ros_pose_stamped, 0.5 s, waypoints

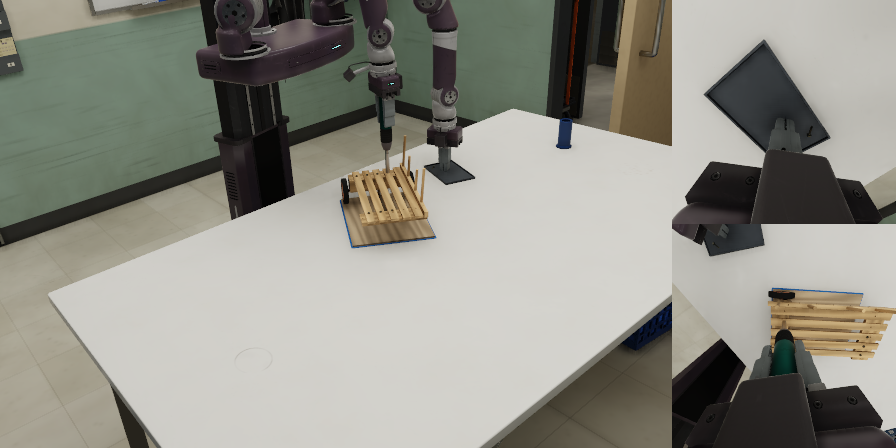R 353 0 237, 1 2 -100, 83 -55 0, 31. L 390 253 15, 0 0 -100, -99 -15 0, 1. Base. Camera 1249 -1344 794, -56 69 -47, 80 60 -8
right_pose: {position: {x: 0.3531, y: 0.0001, z: 0.2373}, orientation: {x: -0.881, y: -0.473, z: -0.009, w: 0.005}}
right_gripper: {position: 0.0314}
left_pose: {position: {x: 0.3896, y: 0.2531, z: 0.0153}, orientation: {x: -0.760, y: 0.650, z: 0.000, w: 0.002}}
left_gripper: {position: 0.0011}
base: {forward: 0.0000, left: 0.0000, turn_left: 0.000}

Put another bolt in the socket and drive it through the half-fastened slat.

right_pose: {position: {x: 0.3523, y: -0.0006, z: 0.2642}, orientation: {x: -0.881, y: -0.473, z: -0.009, w: 0.005}}
right_gripper: {position: 0.0208}
left_pose: {position: {x: 0.3893, y: 0.2529, z: 0.0151}, orientation: {x: -0.760, y: 0.650, z: 0.001, w: 0.002}}
left_gripper: {position: 0.0038}
base: {forward: -0.0001, left: -0.0002, turn_left: 0.000}
